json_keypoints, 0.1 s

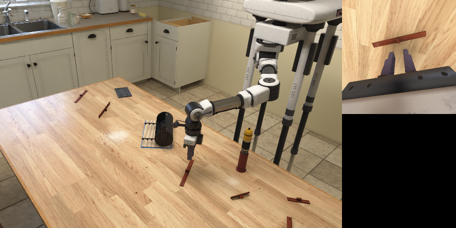R 874 87 102, 0 0 -100, -86 -51 0, 21. Base. Camera 1633 766 891, -59 -64 -50, -75 66 4
{"arm": {"points": [873.6, 86.8, 221.7, 891.6, 97.6, 101.7, 856.0, 76.6, 101.6]}, "base": [0.0, 0.0, 0.000]}

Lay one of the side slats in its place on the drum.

{"arm": {"points": [873.2, 88.1, 186.7, 890.9, 98.5, 66.6, 855.4, 77.4, 66.7]}}
